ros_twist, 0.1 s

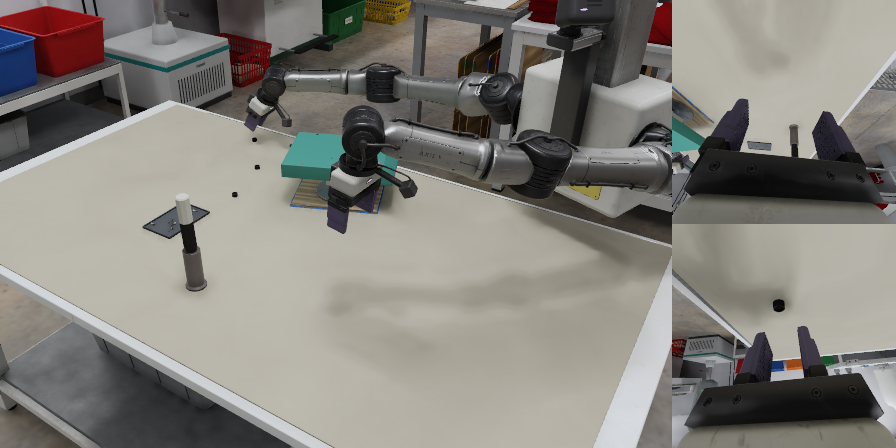R 380 -923 66, 22 -45 -86, 90 45 0, 34. L 672 -54 259, 4 -13 -99, 96 29 0, 80. Base. Camera 1321 771 899, -50 -68 -53, -80 60 -1

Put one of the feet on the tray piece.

right_twist: {linear: {x: 0.004, y: 0.004, z: -0.031}, angular: {x: 0.00, y: 0.00, z: 0.00}}
right_gripper: {position: 0.034}
left_twist: {linear: {x: 0.000, y: 0.000, z: 0.000}, angular: {x: 0.00, y: 0.00, z: 0.00}}
left_gripper: {position: 0.080}
cmd_vel: {linear: {x: 0.000, y: 0.000}, angular: {z: 0.00}}
